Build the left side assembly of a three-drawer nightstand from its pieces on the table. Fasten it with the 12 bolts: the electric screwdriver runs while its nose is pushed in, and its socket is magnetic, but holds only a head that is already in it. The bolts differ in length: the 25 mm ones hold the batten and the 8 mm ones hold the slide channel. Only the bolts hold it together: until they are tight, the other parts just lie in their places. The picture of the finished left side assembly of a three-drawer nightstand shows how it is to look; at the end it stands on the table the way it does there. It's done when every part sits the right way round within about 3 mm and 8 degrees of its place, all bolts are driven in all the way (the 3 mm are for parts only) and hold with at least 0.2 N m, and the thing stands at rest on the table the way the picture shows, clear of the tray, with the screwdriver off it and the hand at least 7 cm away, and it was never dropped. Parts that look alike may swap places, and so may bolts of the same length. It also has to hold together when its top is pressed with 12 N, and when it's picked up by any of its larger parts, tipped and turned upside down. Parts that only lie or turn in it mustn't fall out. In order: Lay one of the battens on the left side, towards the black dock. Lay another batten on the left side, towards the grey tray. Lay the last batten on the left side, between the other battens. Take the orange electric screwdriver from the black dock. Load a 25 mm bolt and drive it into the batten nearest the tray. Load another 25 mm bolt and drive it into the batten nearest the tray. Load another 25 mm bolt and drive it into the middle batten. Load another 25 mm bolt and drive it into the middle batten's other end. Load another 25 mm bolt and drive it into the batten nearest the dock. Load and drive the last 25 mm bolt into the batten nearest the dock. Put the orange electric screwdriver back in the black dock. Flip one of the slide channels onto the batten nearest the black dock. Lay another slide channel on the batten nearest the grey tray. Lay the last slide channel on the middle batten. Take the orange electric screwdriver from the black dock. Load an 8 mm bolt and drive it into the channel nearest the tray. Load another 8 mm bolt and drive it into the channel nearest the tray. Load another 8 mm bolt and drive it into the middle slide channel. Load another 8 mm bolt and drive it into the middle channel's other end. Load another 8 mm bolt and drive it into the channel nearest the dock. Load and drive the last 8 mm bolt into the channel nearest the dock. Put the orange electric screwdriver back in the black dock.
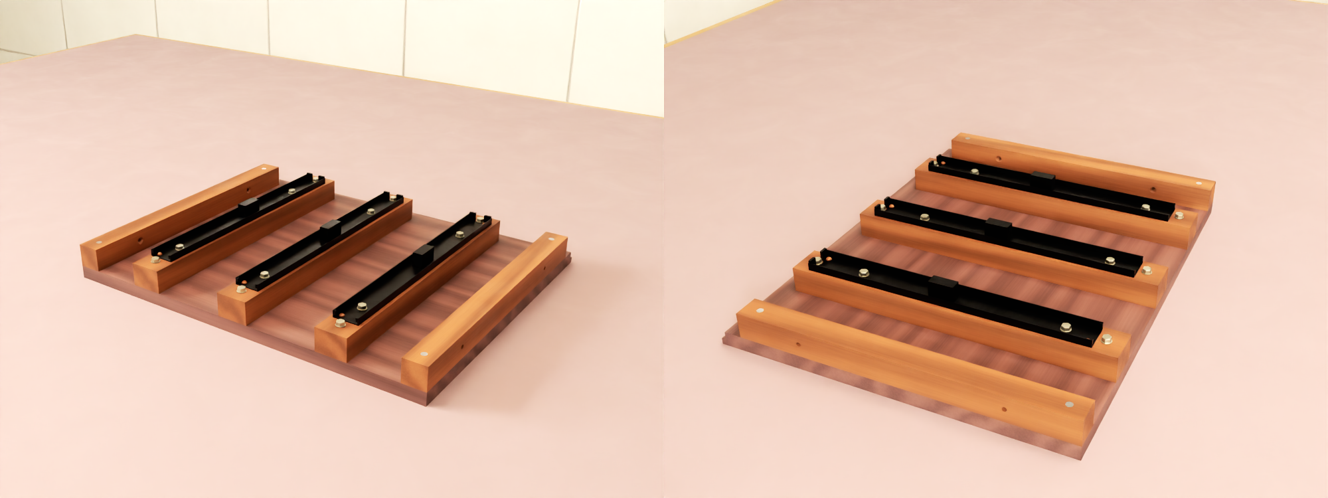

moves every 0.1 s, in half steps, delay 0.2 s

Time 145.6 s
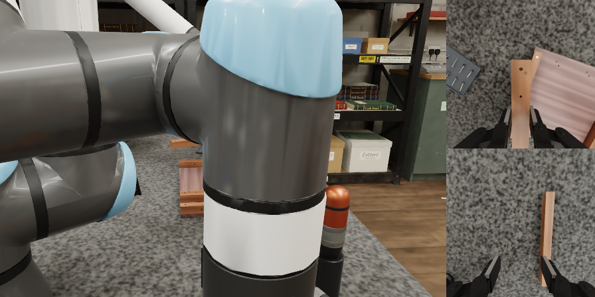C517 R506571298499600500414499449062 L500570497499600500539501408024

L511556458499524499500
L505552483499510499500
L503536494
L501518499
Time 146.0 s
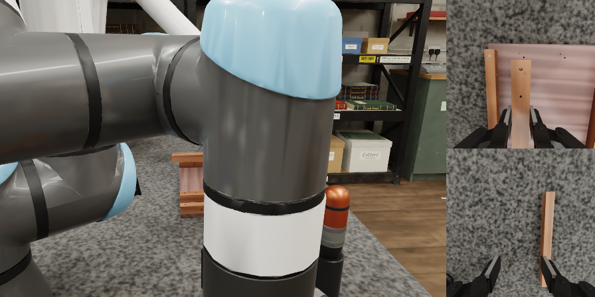C517 R506572298499600500414499449062 L503579484499600500513500401024

L500506500
hold
L500500500
hold
hold
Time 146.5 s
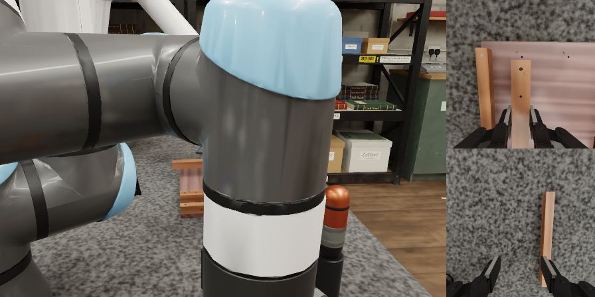C517 R506572298499600500414499449062 L503582484500600499513499401024

hold
hold
hold
hold
hold
hold
hold
L500500500
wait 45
L504502501
L513506501
L521508500
L521508500
L516506501
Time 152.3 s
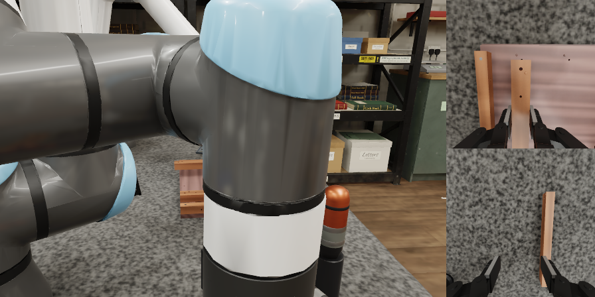C517 R506572298499600500414499449062 L505583484500600499513499401024

L508504500
hold
hold
hold
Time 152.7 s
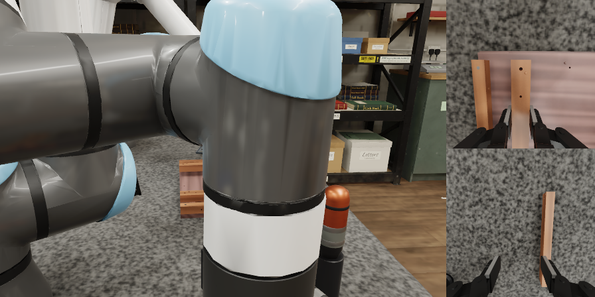C517 R506572298499600500414499449062 L508585484500600499513499401024

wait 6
L500506500
L501514501
L500516500
L500512500
L500510500
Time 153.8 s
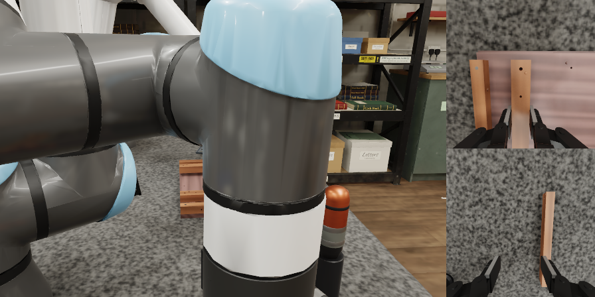C517 R506572298499600500414499449062 L508586484500600499513499401024

L500508500
hold
hold
hold
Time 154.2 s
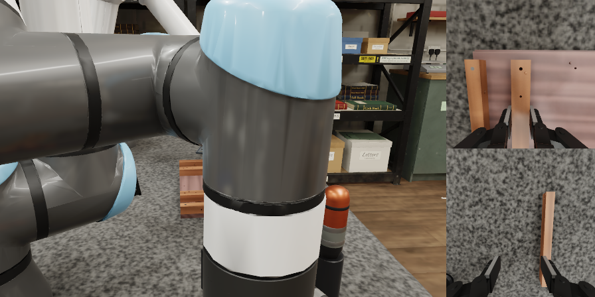C517 R506572298499600500414499449062 L508588484500600499513499401024

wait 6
L500506500500500500517
hold
hold
hold
hold
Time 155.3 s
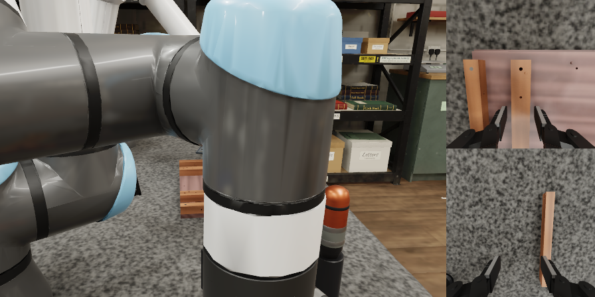C517 R506572298499600500414499449062 L508588484500600500513500401043

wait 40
R500500500500500500477
R498504493
R494510483
R486520465
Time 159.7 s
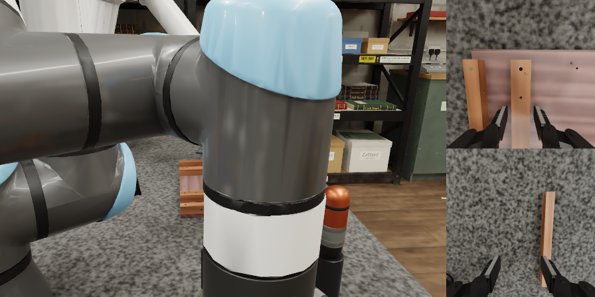C517 R506572298499600500414499449061 L508589484500600499513500401041

R478530447
R474538436
R473540432
R479546446
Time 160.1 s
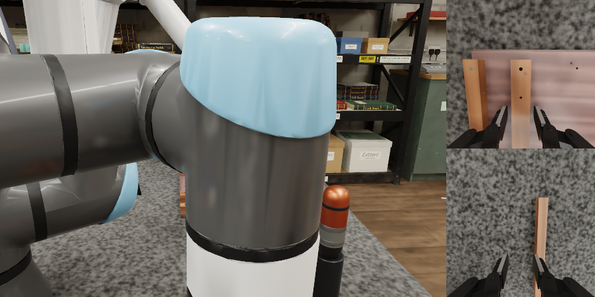C517 R503576291499600500414500449039 L508589484500600499513499401041

R487552469
R495544487
R498530496 L500500500
R500514500
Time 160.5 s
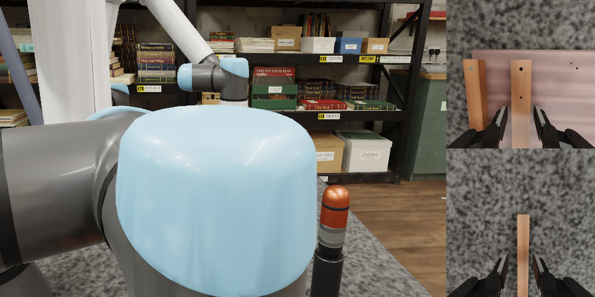C517 R499586280499600501414500449039 L508589484500600499513499401041

R501506501500500500461
hold
hold
hold
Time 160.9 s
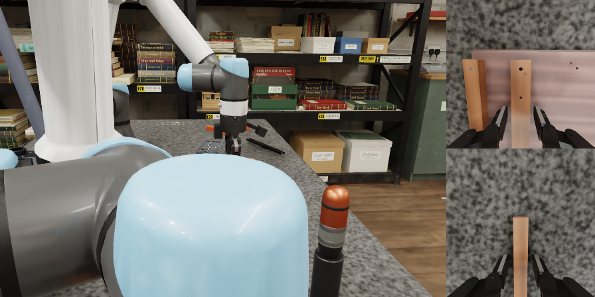C517 R499590279499600500414500449028 L508589484500600499513500401041

hold
hold
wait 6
R500496500
R499486499
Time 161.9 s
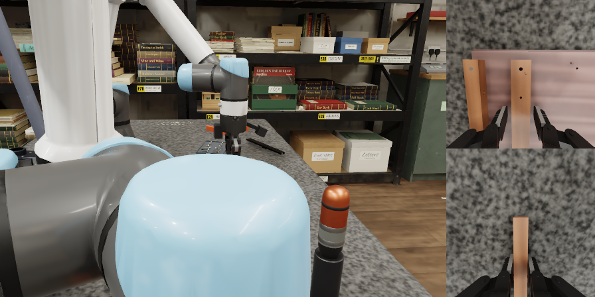C517 R499590279499600500414500449018 L508589484500600499513499401041

R499470501
R499448507500502500500
R500434521503506503500
R499434548506514505500
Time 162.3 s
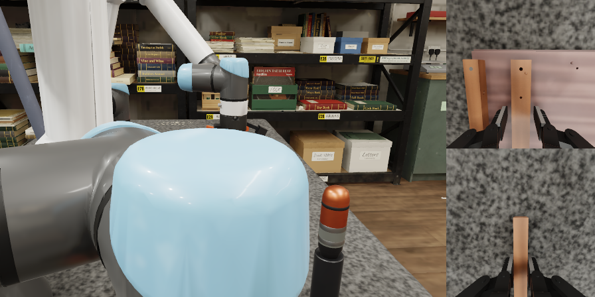C517 R499586280500600500414500449018 L508589484500600499513500401041

R501440574510522507500
R500450589512526508500
R500460595513526509500
R500470598513526509500
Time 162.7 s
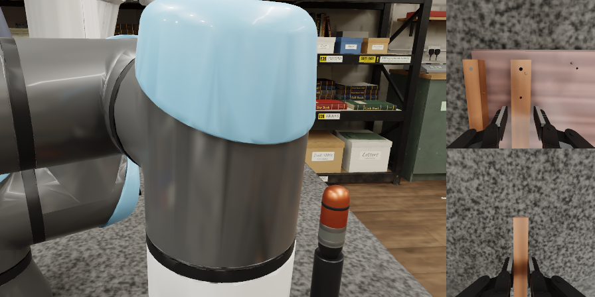C517 R499573289497600503409499458018 L508589484500600500513500401041

R501478600512526511500
R499482602512526511500
R499486605512526511500
R499486605512526511500
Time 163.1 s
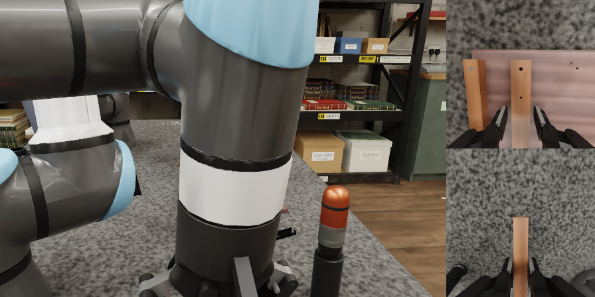C517 R498566312491599512403494478018 L508589484500600500513500401041

R499486605512526514500
R499486605512526514500
R501486603510526512500 L500496500
R501486603510526512500 L500486500
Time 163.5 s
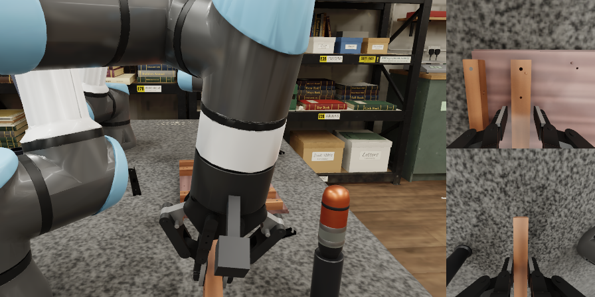C517 R498563335486597521401486497018 L508589484500600500513500401041

R499486605510526512500 L500468500499498499500
R499484605511526515500 L499444499497498497500
R501484603511526515500 L498422496491496495500
R501486603509524517500 L495408490478488491500
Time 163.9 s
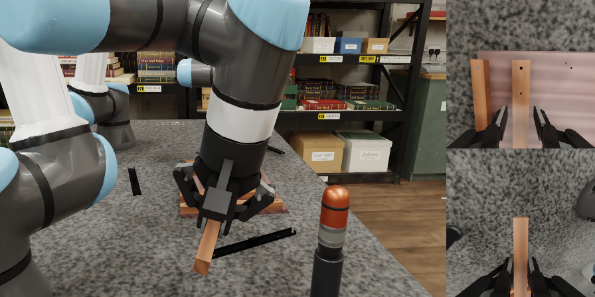C517 R498560357482594529404477515018 L508584484500600499514499401041

R501486603508524515500 L489404485465480485500
R501484603508524515500 L489400479457478482500
R501484603509526517500 L489400479453476484507
R501486603509524517500 L489400479450476484500
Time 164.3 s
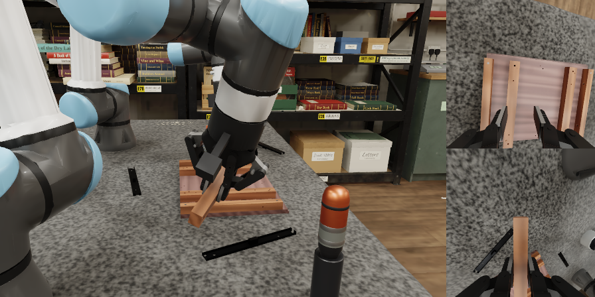C517 R497557379477590536411465531018 L506564482511598481523479405041

R501486603508524515500 L490402478448478485500
R502486605508524518500 L493406472447480487500
R502484607508524518500 L497424468451482488500
R501486606507522520500 L507474463469490493500
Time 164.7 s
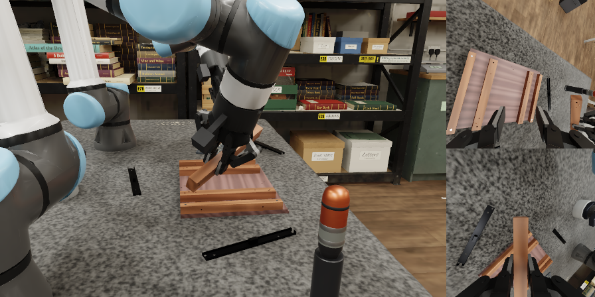C517 R497554401473586544423453544018 L504542477528583451533444424048

R502486605507522520500 L515518462486496498500
R502484605507524520500 L516530471
R502484605507522520500 L510520483
R501484603507522520500
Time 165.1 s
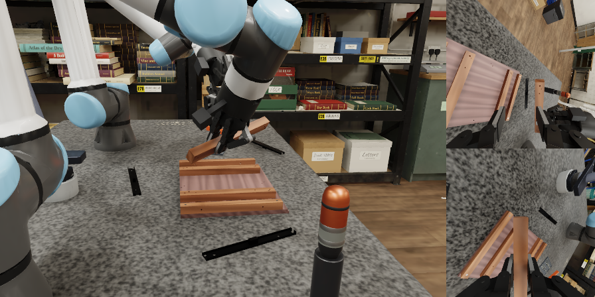C517 R497551424469580551439442554018 L506538469536571439535429439048

R499486596507520520500
R500488584505516518500
R500490565505514515500
R502492542505510510500
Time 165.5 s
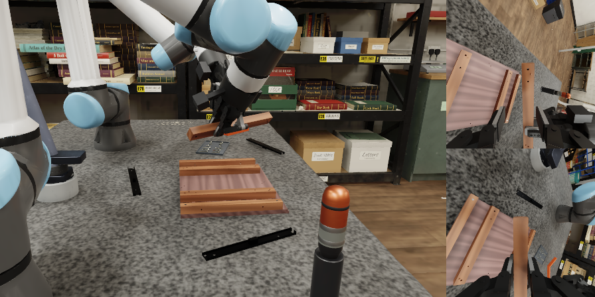C517 R497548445465574557456433560018 L507539468536571439535429439048

R500496524503506506500
R501500511
hold
hold
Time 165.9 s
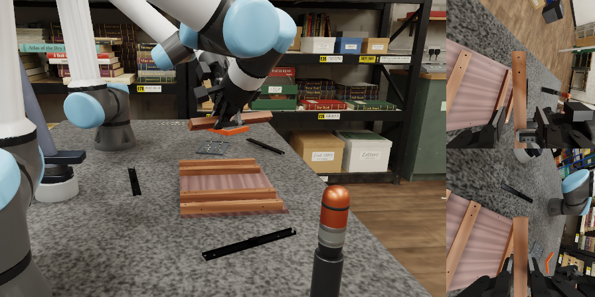C517 R497546453464571560465430562018 L507539468536570439535429439048

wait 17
L504506496
L507514490499498501500
L509522484
L513528480
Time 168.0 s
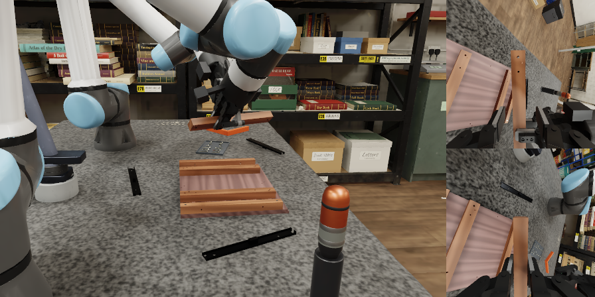C517 R497547453464571561465430562018 L507540468536570439535429439048

L512528481
L508520485499500501500
L505510491
L503504497500500500460
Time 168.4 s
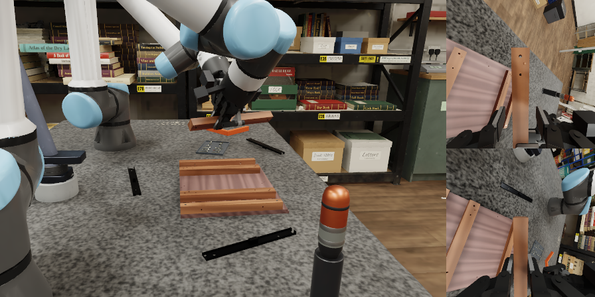C517 R497547453464571561465430562018 L509545464535571439536429439048

L500500500500500500460
L500500500500500500460
L500500500500500500475
hold
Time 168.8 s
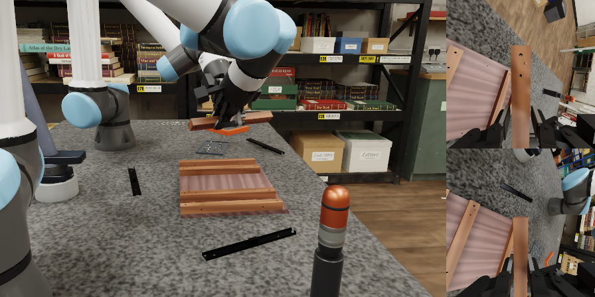C517 R497547453464571561465430562018 L510547463535571438537429440025

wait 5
R500498500500500500525
hold
R500500500
hold
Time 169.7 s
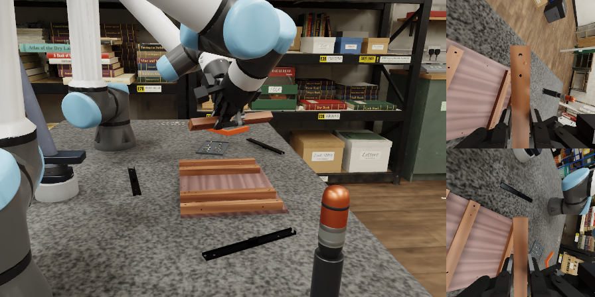C517 R497547453464571561465430562018 L510546463535571438537429440024

hold
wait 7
R501498499
R504492493
R509482484
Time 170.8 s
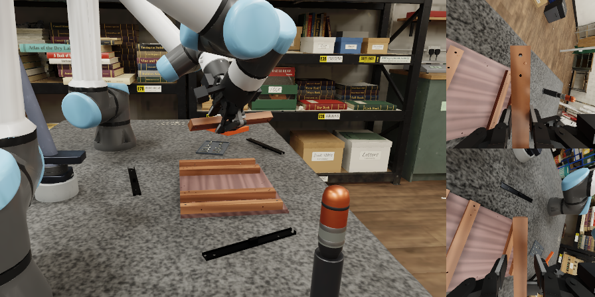C517 R497547453464571561465430562043 L510547463535571438537429440024

R518464468500498497500
R525452452501492493500 L500500500500498500500
R531454436503478479500 L497496503499494507500
R533462425504464466500 L497494506498486514500
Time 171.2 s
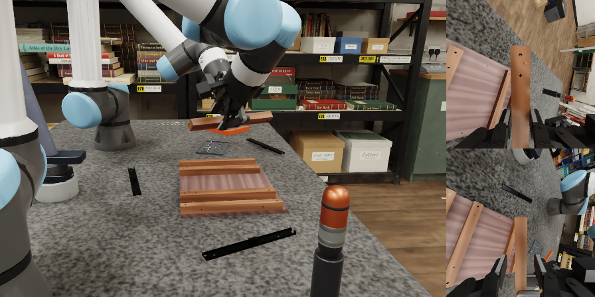C517 R499542449464571561464430561043 L510547463535571438537429440024

R531470418504452457500 L495492509498474526500
R530478416502446453519 L491492510496462537500
R531484415501442452500 L490502508495452544500
R531490415501440455500 L489516503498446547500
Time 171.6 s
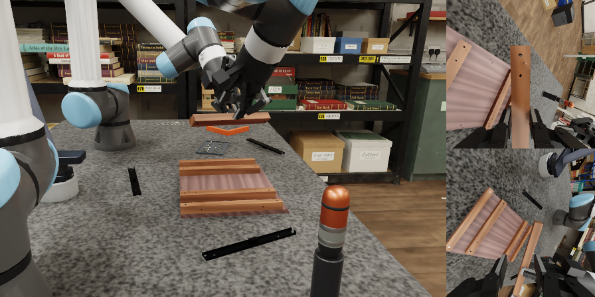C517 R505534436467576557441437550043 L510546464534572440547432444024

R531496415499438456500 L487526499499442545500
R531498415498436458500 L487528496499440545500
R531498415497436462500 L488530495499440543500
R531496412495436463500 L490530496502438540500
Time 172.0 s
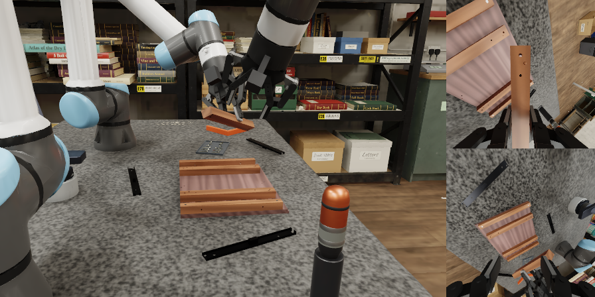C517 R513531415474586544406466511062 L507548465529582451586455475024

R531496412494434465500 L487530496502436537500
R533496414493432466500 L487528496502436534500
R533496414491430468500 L487530496503434535500
R533496414492430471500 L489530498504434534500
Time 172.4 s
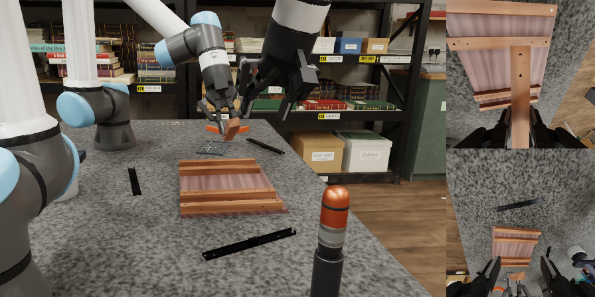C517 R520530397480593533407493465062 L505555464522590463597484519024

R533496414489430474500 L489528498507434528500
R533498414486432477500 L489528498508432527500
R531496412485430478500 L487528496510430525500
R530496414485430481500 L487530496510432522500
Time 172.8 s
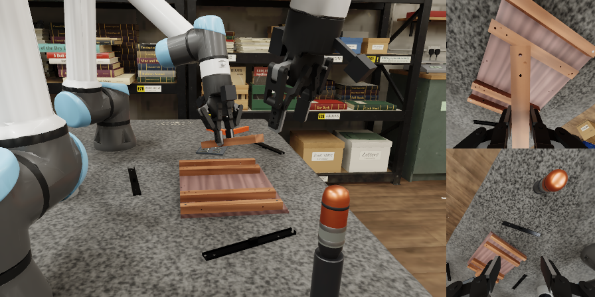C517 R526530381487597522431507428062 L502561464515595473581504558024

R531496415485430484500 L487530496512430519500
R530502422485436487500 L489530498512430516500
R521518441487452491500 L489532498513430515500
R513532465490472493500 L489534498513438512500
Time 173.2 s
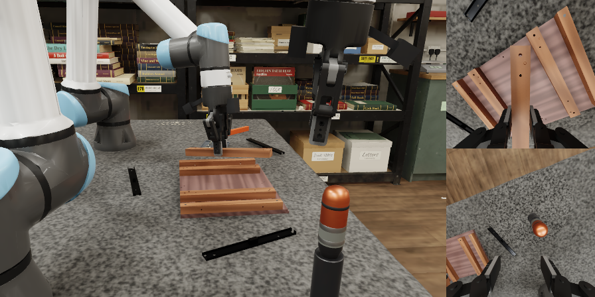C517 R532529362494600508477507403062 L500568463508599487540509591024

R506532484494486497500 L491546498509460508500
R503522497 L497550497503482503500
L500540500
L500524500500498500500
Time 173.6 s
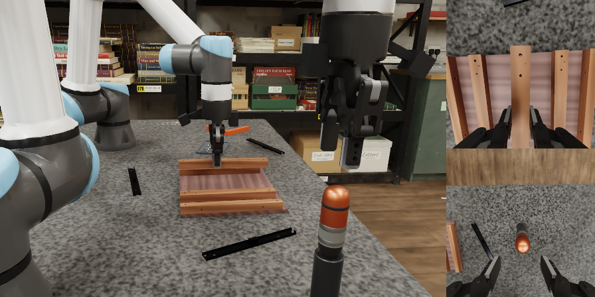C517 R537534351499600500509500400062 L497577462500600499490501600024

hold
R501500499
hold
L500500500
